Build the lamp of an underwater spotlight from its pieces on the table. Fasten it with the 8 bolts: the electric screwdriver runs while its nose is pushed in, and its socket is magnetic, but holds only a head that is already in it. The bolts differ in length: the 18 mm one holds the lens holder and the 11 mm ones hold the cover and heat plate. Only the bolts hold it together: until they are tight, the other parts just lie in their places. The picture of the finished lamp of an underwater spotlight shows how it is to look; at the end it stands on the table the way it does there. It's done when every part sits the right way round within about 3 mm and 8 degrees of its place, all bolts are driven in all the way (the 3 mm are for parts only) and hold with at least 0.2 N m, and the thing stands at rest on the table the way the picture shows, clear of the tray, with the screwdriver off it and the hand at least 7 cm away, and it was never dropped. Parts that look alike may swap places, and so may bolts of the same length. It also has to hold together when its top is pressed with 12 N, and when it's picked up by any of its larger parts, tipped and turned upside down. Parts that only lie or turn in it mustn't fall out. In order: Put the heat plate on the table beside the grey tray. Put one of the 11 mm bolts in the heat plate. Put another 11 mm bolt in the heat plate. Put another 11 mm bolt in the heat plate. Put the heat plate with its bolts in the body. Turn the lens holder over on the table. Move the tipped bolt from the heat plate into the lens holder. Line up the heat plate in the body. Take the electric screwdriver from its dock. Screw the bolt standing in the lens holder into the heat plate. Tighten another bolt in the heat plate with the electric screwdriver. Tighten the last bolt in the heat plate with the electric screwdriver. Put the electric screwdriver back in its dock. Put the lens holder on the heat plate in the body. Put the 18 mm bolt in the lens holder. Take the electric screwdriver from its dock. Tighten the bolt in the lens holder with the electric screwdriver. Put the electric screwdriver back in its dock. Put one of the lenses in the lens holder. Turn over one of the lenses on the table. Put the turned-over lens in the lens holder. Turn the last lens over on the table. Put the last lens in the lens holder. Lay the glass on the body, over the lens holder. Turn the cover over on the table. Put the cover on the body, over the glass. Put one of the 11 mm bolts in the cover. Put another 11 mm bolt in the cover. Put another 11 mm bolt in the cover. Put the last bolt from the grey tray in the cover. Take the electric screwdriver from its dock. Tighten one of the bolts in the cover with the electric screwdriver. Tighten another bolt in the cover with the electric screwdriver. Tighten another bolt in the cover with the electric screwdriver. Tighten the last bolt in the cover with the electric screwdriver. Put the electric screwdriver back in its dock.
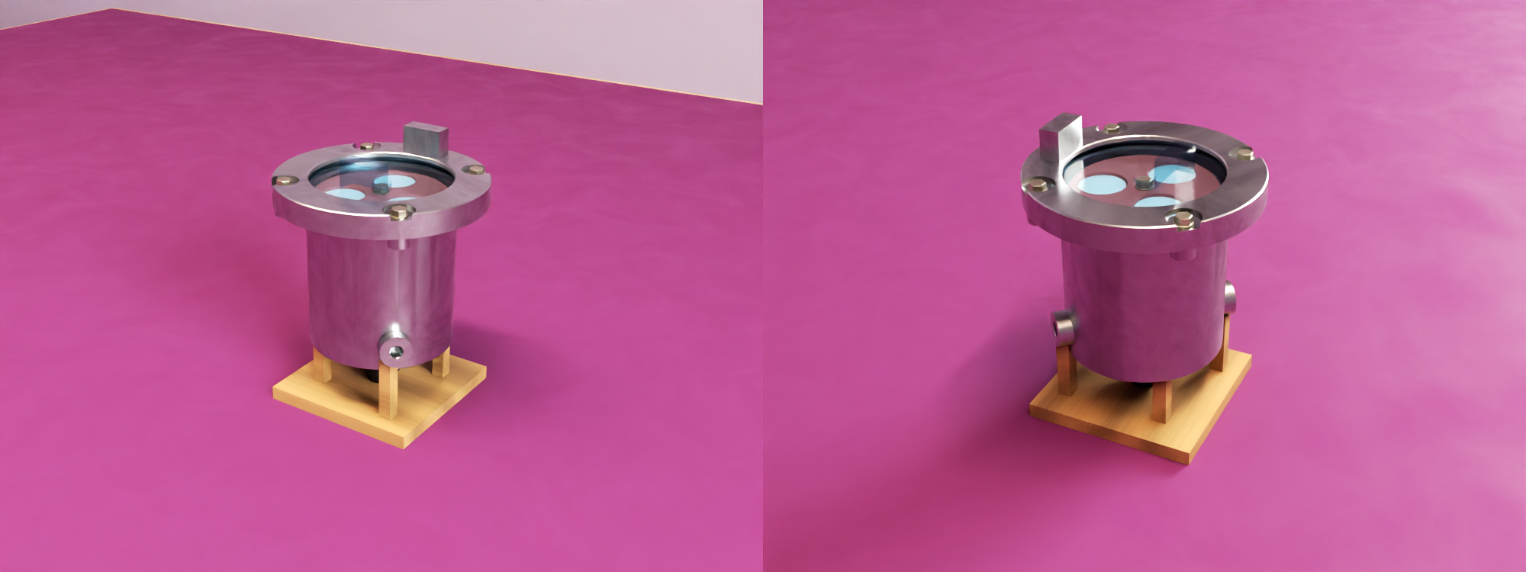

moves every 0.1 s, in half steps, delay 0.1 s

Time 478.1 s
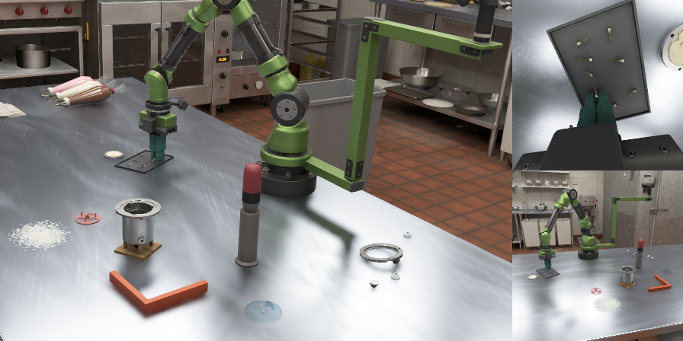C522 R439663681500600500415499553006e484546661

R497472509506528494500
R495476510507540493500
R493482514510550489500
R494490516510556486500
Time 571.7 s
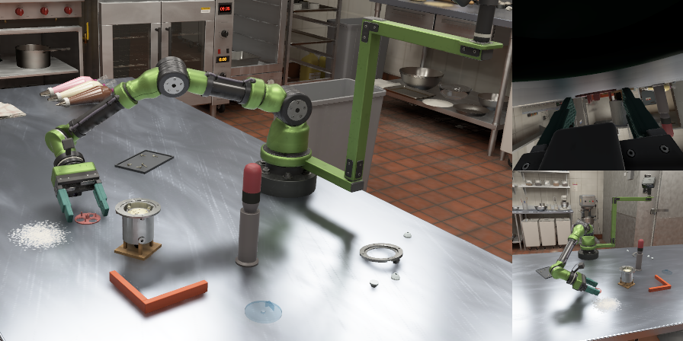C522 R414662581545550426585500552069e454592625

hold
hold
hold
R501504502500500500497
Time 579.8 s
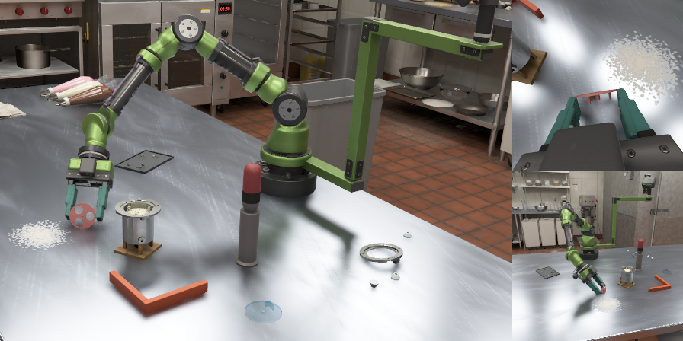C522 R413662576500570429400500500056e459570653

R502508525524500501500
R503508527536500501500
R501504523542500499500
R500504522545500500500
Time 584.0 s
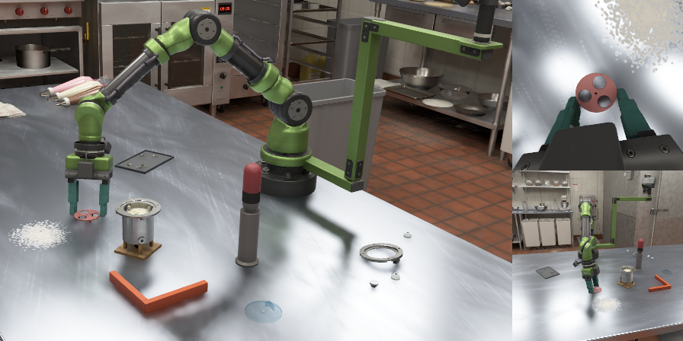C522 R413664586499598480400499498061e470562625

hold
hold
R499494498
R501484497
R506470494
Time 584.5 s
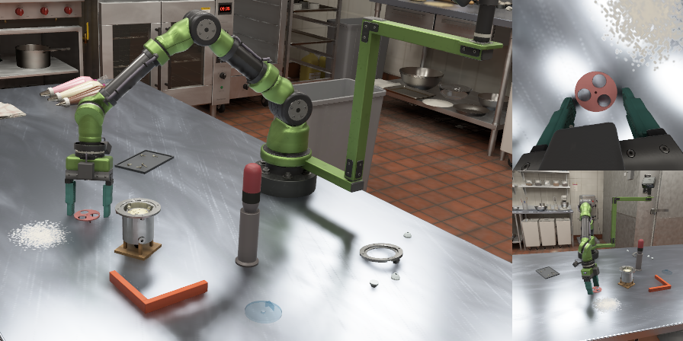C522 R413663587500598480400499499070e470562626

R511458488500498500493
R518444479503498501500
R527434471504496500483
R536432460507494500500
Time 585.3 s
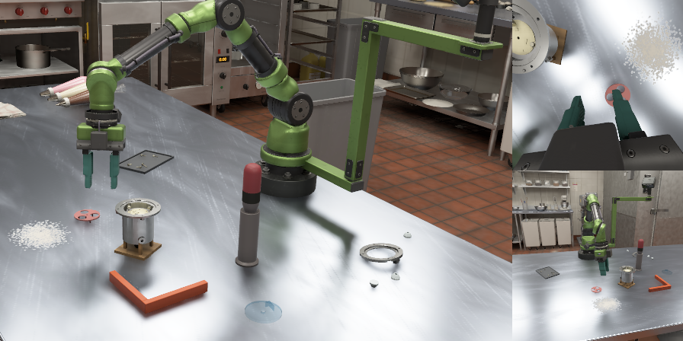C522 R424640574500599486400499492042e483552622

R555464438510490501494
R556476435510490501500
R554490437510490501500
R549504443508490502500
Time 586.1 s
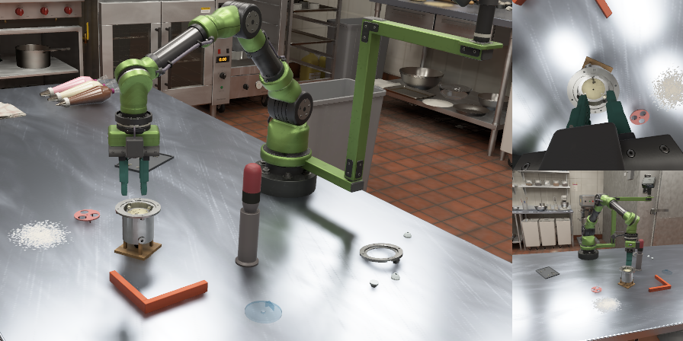C522 R445633550499600500402499479026e492554608

hold
R500500500
hold
hold
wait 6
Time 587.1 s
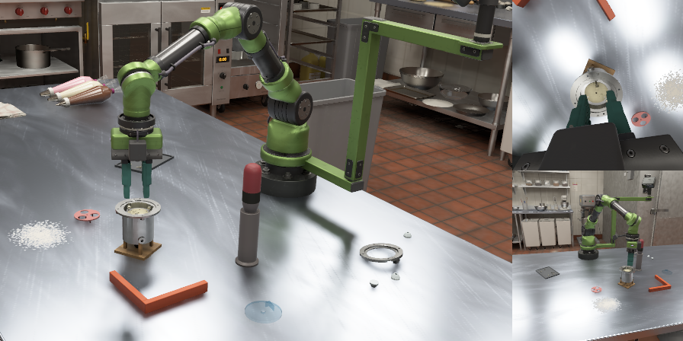C522 R446634549499600500402499479026e492555608

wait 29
R500502500500500500495
R501510502500498500500
R500520504500498500485
R500526507
R500530507500498500500
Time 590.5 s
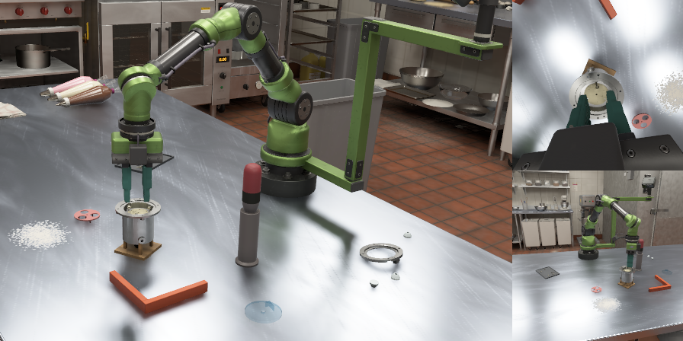C522 R446637549499600500403499478021e492555608

R499526503
R500520500
R500514500
R500512500
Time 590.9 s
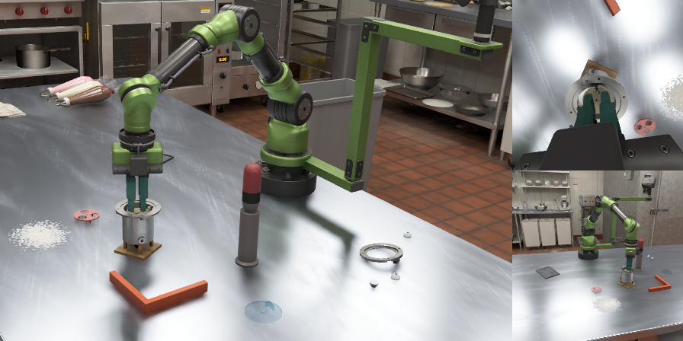C522 R446642550499600500403499477011e491556607

R498510501
R500508500
R500506500
hold
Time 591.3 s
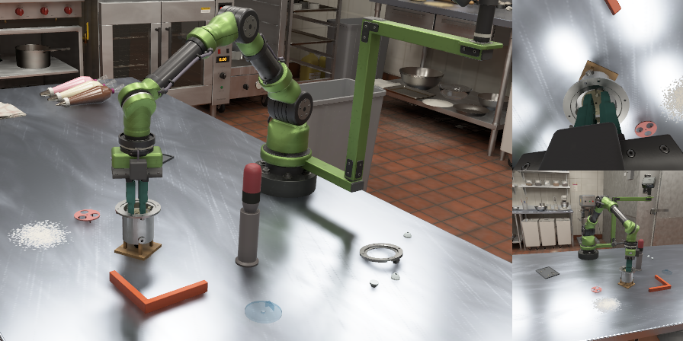C522 R446644550499600500403499477011e490557607

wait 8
R500502500500500500489
hold
hold
hold
hold
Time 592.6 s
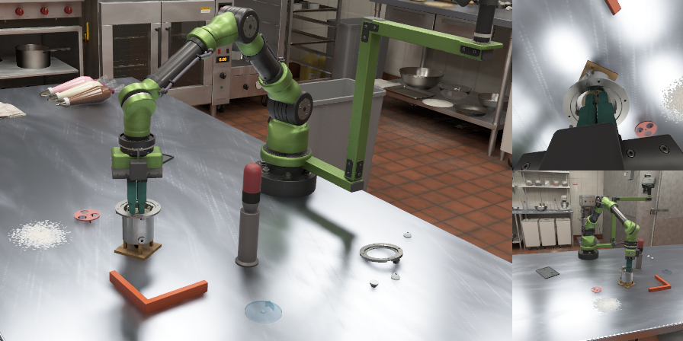C522 R446644550499600500403499477006e490557607

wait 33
R500500500
R498494501
R499484503
R497472507500506500500
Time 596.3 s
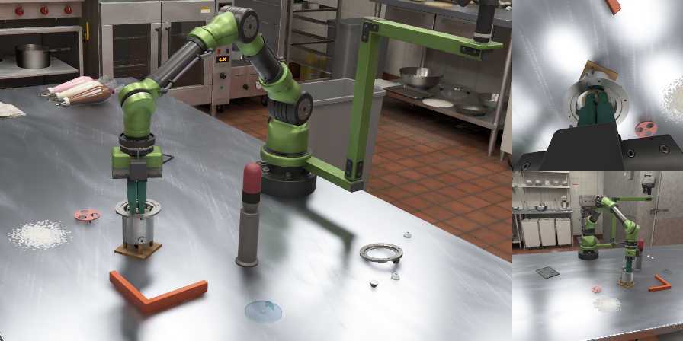C522 R446643550499600500403499477006e490556607

R495464510503512501500
R488464518507524500500
R480470525510538501500
R474480533513550499500
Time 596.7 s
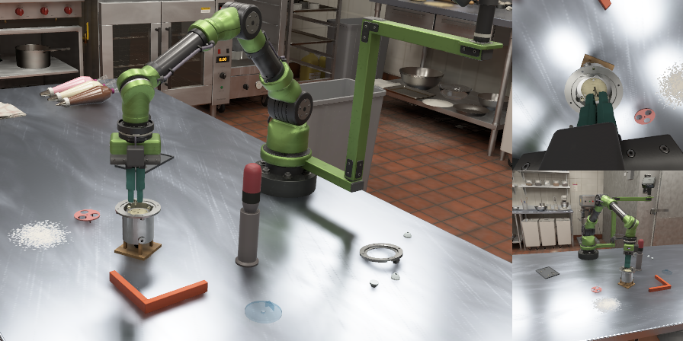C522 R445637553499600503401499487006e492555608

R468488539515556497500
R468492542515560497500e489518486
R469492541514560496500
R473496539515560493500
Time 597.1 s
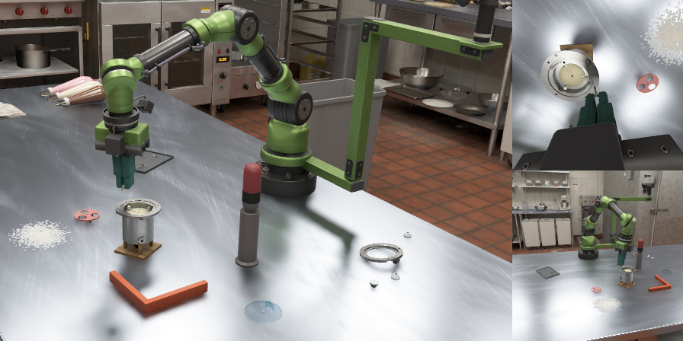C522 R438633561503599513404499529006e490557606

R471500540513560491500
R471506540512560490500
R473508539511560491500
R473510539510560489500
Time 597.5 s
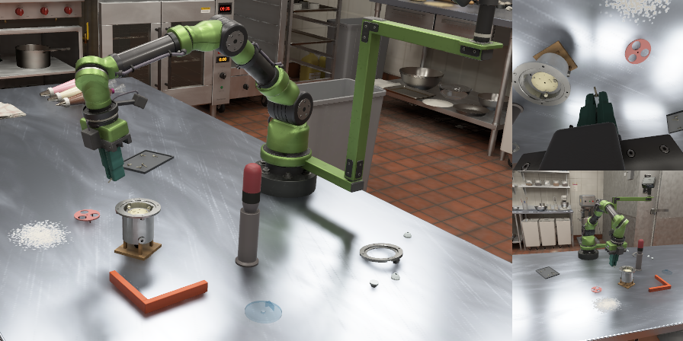C522 R432633570517597518427500569006e483563605

R472512537509560487500
R473512536507560486500
R472512534505560485500
R471512533502562484500
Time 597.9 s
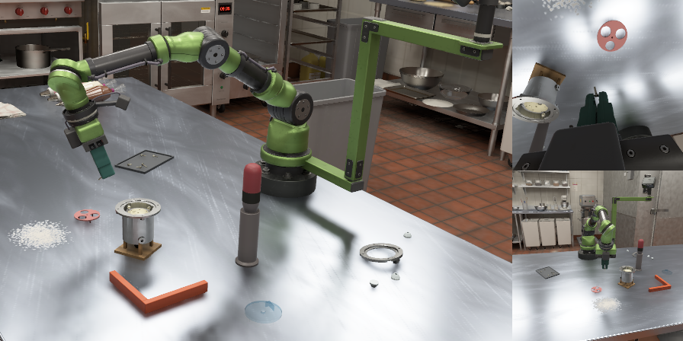C522 R425636579536593511472499596006e471573609

R471512533500560486500
R471514533499560487500
R468516532497560485500
R467520531495560484500
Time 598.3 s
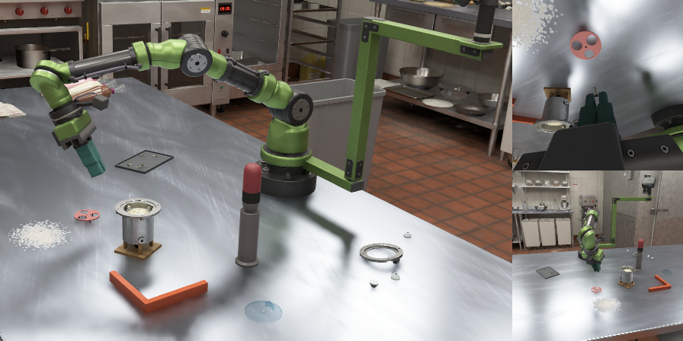C522 R419638585546589495513500599006e466576614

R466522529493560485500
R465526530494560487500
R465528530492560488500
R466526529489558490500e491500520
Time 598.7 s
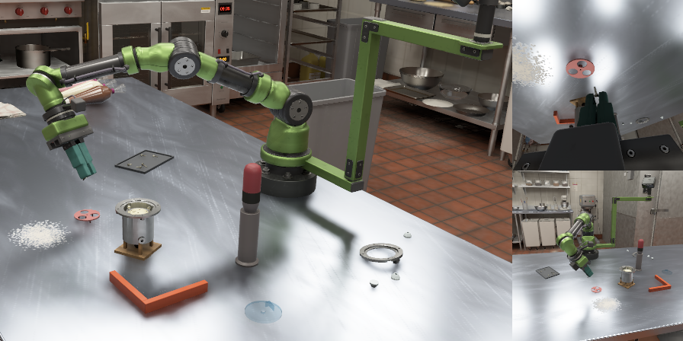C522 R412643592547582469556499583006e460580622

R470524527490552492500
R476520518494538494500
R483514511496524498500
R490508506497512499500
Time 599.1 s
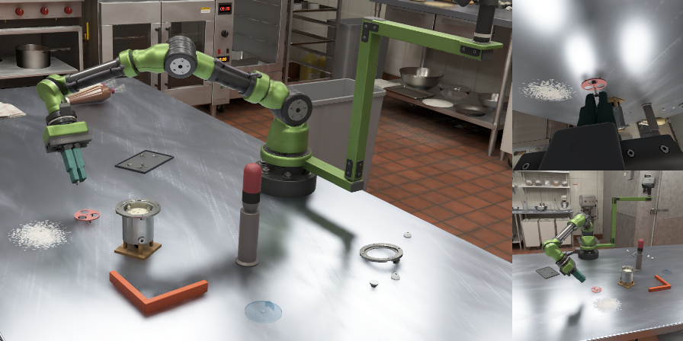C522 R405648597537577447583499556006e458580626

hold
hold
R500498500500500500500
hold
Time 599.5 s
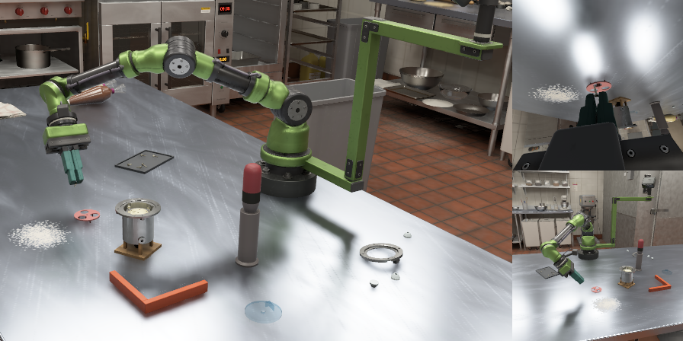C522 R404649598534576444586500552006e458580626

R500500500
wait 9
R507504488
R519510466
R530514447
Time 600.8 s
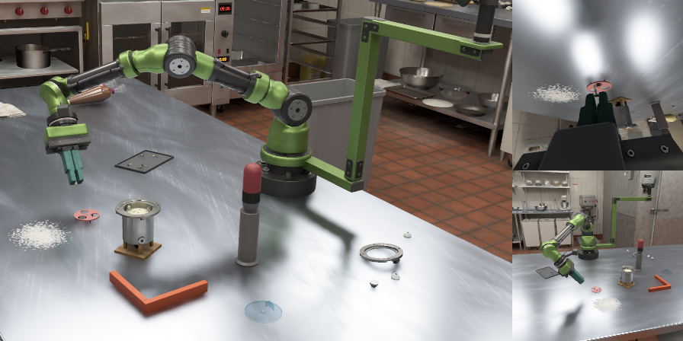C522 R405650597534576444586500551006e458580626

R539516435
R540520436
R531524449
R519524466
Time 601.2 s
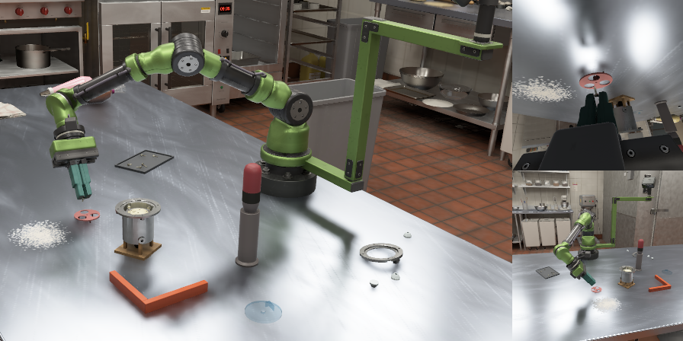C522 R413654584534576444586500551006e463577618

R509520485
R504514495
hold
R500504500
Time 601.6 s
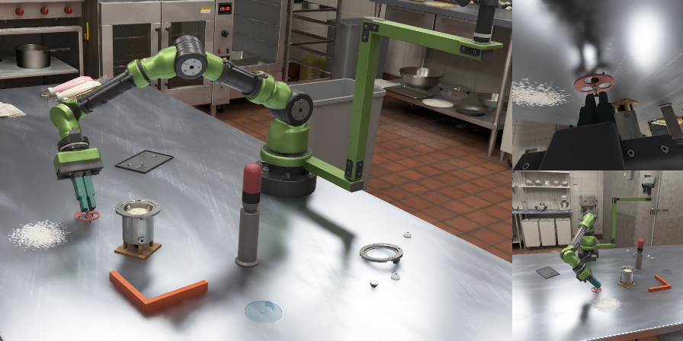C522 R415658580534576444586500551006e464578615

R500502500
R499502498
R498500497
R501500497
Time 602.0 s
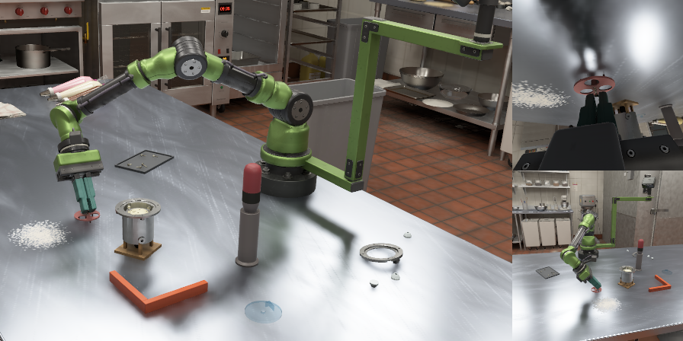C522 R415658579534576444586500551006e464578615

R504502500
R504502500496500498500
R503500501492500495500
R499500503488500493500
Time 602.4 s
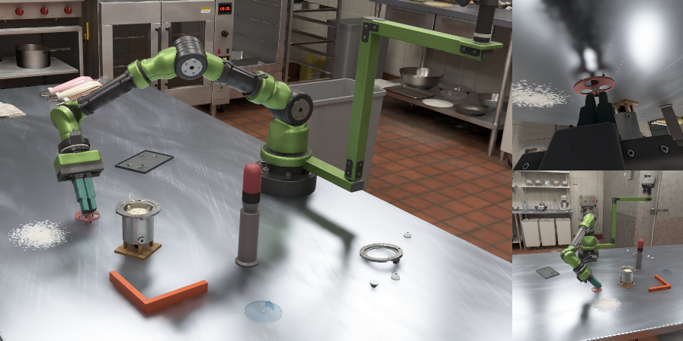C522 R416658579534575443586500551006e464578615

R498500501487500491500
R497498502487500491500
R497500502486500493500
R498500501486500493500
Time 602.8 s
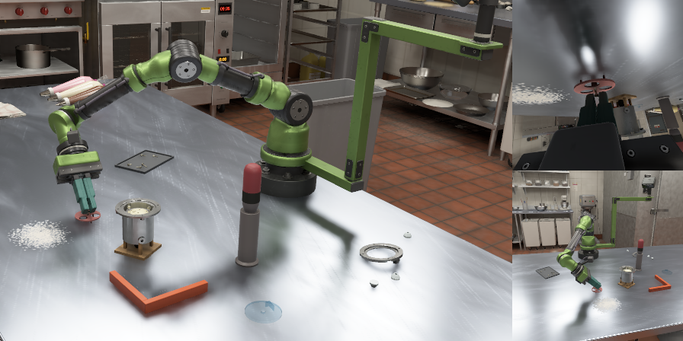C522 R415658579538567437586499552006e461581619

R498500501488500493500
R498502501488500493500
R498500501488500493500
R497500502488500493500
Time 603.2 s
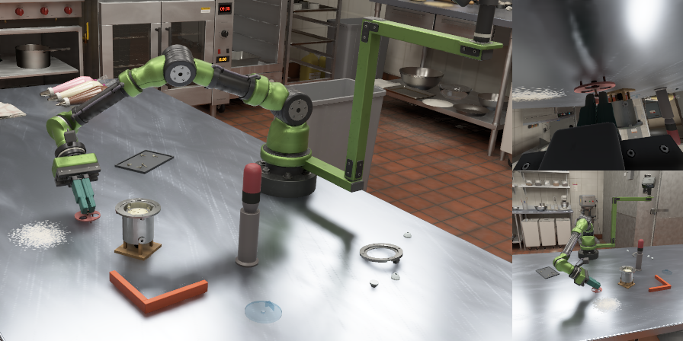C522 R415658580542558431586499552006e457585622

R498500501488500493500
R499500503487500494500
R498500501486500493500
R497500502488500493500
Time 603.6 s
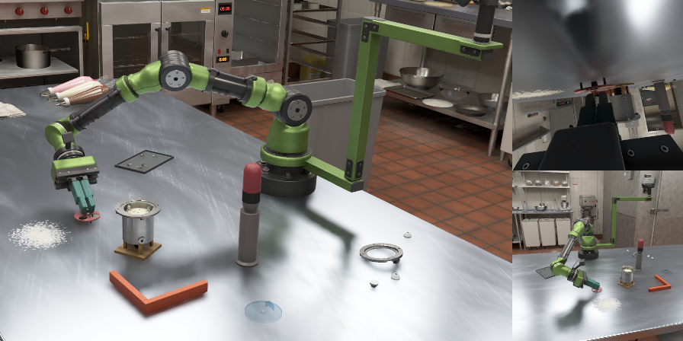C522 R415658580545549426586500552006e455589626

R498500501491500494500
R499498503492500495500
hold
R500500500
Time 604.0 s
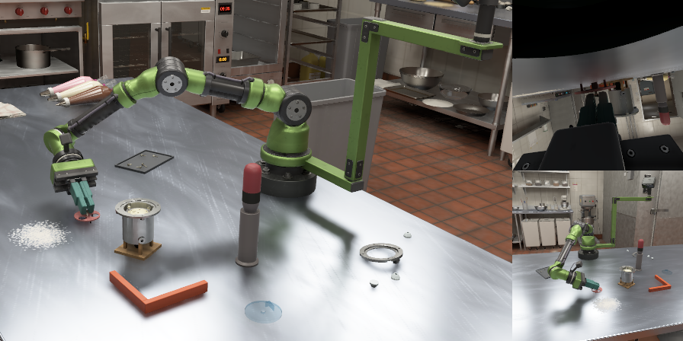C522 R414658581547541422586500552006e453592629

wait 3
R500502500
R500502500496500498500
R500502500495500496500
R499502503495500496500
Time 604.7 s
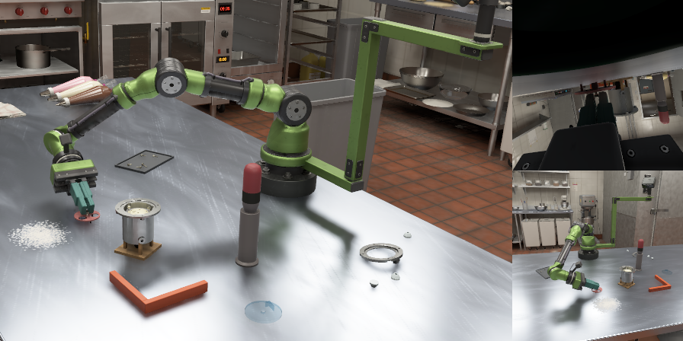C522 R414658581548539421585500552006e452594630

R499502503496500498500
R500502500497500499500
hold
hold
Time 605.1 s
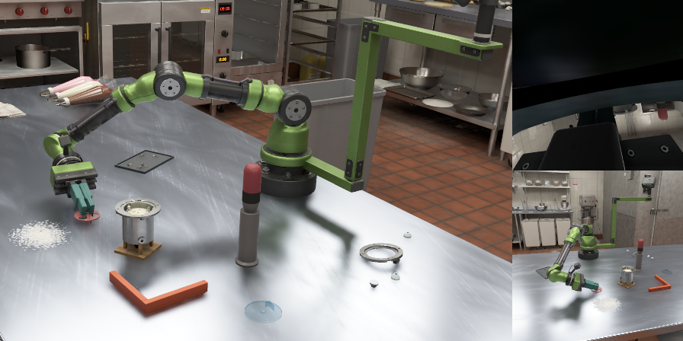C522 R414659581548536420585500552006e451595630

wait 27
R500500500500500500515
R500500500500500500505
hold
hold
hold
hold
